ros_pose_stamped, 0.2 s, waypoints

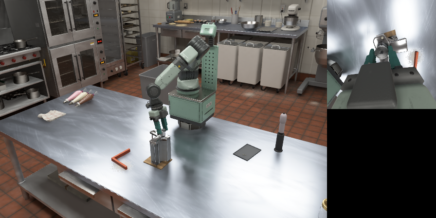R 460 89 197, 2 23 -97, 99 -12 0, 38. Camera 1507 891 947, -72 -54 -43, -59 81 -4
pose: {position: {x: 0.4605, y: 0.0888, z: 0.1966}, orientation: {x: -0.742, y: -0.660, z: -0.087, w: 0.080}}
gripper: {position: 0.0379}

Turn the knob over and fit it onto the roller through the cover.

pose: {position: {x: 0.4605, y: 0.0888, z: 0.1941}, orientation: {x: -0.742, y: -0.660, z: -0.087, w: 0.079}}
gripper: {position: 0.0279}
